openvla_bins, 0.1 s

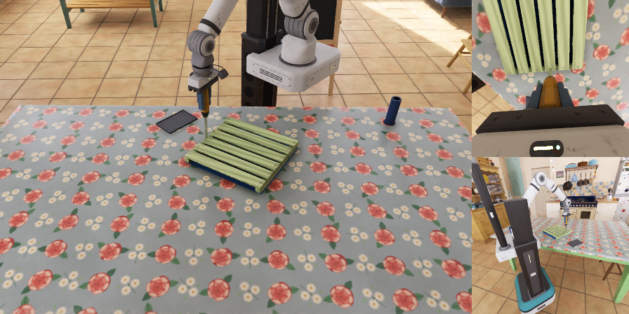R -110 -187 1354, -1 77 64, -52 55 -65, 29. Base. Camera 1672, 0 -77 -64

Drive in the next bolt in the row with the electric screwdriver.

128 128 128 128 128 128 20 128 128 128
